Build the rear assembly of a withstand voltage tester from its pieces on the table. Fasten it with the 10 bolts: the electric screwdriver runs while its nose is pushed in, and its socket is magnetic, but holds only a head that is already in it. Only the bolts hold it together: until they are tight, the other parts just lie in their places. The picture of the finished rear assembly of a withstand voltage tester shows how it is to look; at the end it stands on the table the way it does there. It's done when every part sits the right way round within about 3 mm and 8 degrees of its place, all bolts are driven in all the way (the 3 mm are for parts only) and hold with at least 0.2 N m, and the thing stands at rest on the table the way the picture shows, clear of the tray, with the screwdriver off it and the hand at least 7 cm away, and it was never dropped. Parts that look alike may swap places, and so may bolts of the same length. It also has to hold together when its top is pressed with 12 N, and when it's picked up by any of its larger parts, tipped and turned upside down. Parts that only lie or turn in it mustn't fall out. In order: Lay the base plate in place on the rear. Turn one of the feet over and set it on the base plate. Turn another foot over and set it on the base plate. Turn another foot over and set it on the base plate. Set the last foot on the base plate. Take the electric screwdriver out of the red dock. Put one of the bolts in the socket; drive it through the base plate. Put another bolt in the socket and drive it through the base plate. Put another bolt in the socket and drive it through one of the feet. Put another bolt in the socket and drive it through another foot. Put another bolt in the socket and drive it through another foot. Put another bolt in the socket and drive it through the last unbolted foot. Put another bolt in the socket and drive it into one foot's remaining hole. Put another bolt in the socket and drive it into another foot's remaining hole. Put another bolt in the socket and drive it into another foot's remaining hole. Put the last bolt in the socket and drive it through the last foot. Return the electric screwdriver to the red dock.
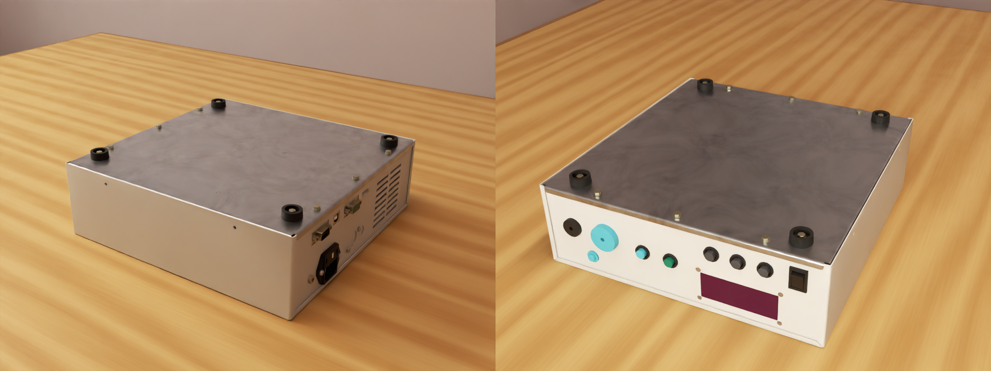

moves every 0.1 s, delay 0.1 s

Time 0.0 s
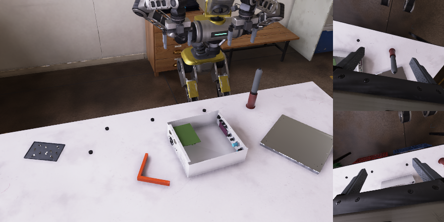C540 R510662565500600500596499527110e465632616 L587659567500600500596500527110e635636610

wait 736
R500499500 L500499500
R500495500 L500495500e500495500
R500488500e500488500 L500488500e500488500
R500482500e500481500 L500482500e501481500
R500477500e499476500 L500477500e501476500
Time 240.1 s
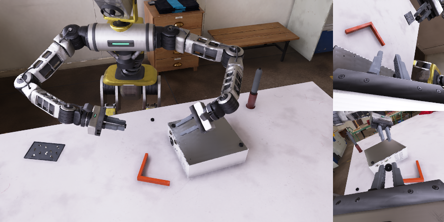C540 R462683451599510500500504400017e355680500 L501690452413550498473457586029e568655522

R510487498497500489500 L451484500480509522500
R504494499499500495500 L451484499479507522500
R501499500 L452485499479506521500
L457486499480504519500
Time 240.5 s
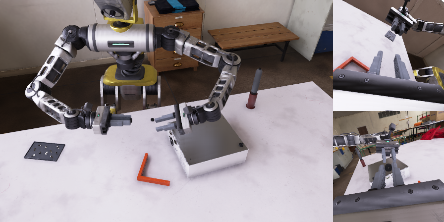C540 R464679451600500500500500400017e358685501 L480683451402518498495482598029e563663517

L466488500484503516500
L477492501489502511500
L487496500494501506500
L495499500497500503500
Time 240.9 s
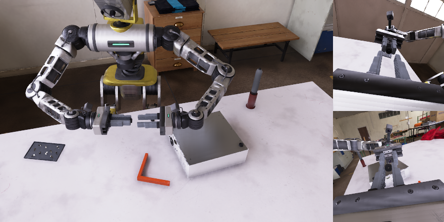C540 R464679451600500500500501400017e358685501 L469680451400501500500499600029e559671514

hold
hold
hold
hold
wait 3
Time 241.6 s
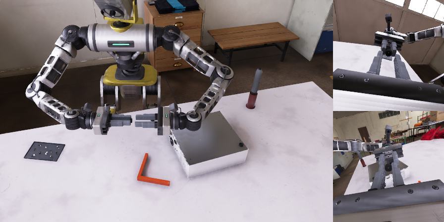C540 R464679451600500500500501400017e358685501 L468680451400500499499500600029e558671514

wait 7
L498499500
L496499500
L493499500500501500500e499497496
L492500500
L492500500
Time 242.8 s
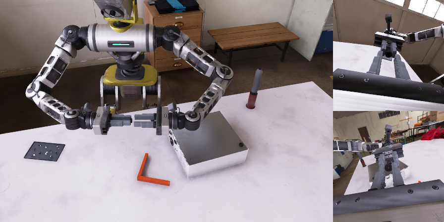C540 R464679451600500500500501400017e358685501 L466679451400500500500500600029e558671512

L494499500
L496500500
L497501500
hold
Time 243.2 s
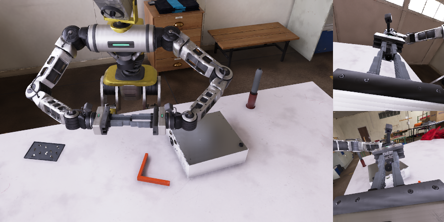C540 R464679451600500500500501400017e358685501 L464679451400500500500500600029e557671512

hold
L498500500500500500480
hold
hold
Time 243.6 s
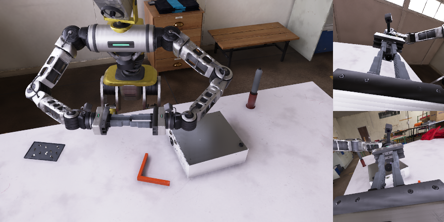C540 R464679451600500500500501400017e358685501 L464679451400500500500500600017e557671512

hold
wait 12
R503500501500500500514
R503500501500500500513
hold
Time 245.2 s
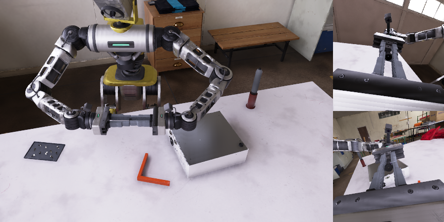C540 R464679451600500500500501400031e358685501 L464679451400500500500500600017e557671512

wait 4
R501500501 L499500501
R499500501 L501500501
R495500500 L506501500501500499500
R490499500 L513501499502500497500
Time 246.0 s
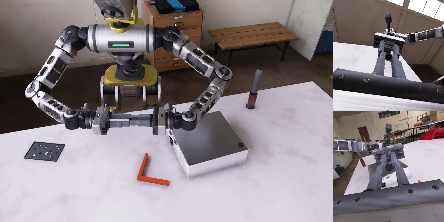C540 R463679451600500500500501400030e357685501 L465679451400501500500500600017e557671512

R482500499 L521502496506499492500
R472501497 L528504493511498485500
R464501494e482494510 L536506489516496476500
R460499492 L544508485521493468500
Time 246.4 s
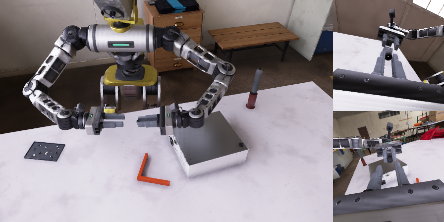C540 R452680449600500500500501400030e351684505 L477681448403523499495484599017e562661514

R456500491 L548508482524490465500
R453504490 L548507482523487465500
R456506491 L545511484520484465500
R464505493 L544517486517481464500
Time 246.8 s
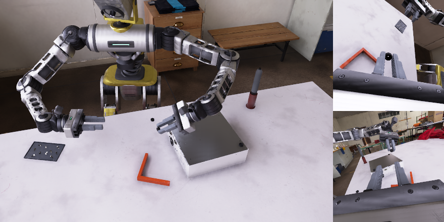C540 R434680445600500500500500400030e344682509 L496684441423564498467463587017e561647510

R474505495 L541524488515478464500
R483506497 L537530489512477465500e487480487
R491505498 L532533491509478467500
L527533492507479470500
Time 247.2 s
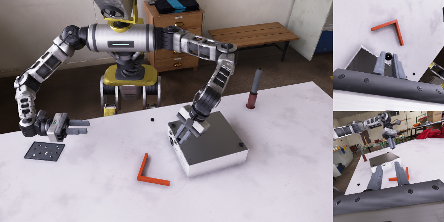C540 R423683443600500500500500400030e343681511 L515697436473596497421479558017e556638505

L520528495505484476500
L512518497503489484500
L506509499501494492500
L502503500501498497500
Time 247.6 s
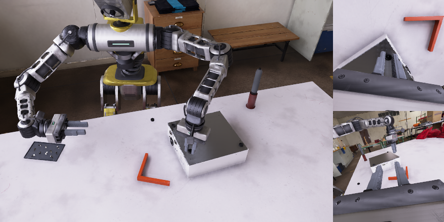C540 R423683443600500500500500400030e343681511 L521705434498600500409498541017e550638500

hold
hold
hold
hold
hold
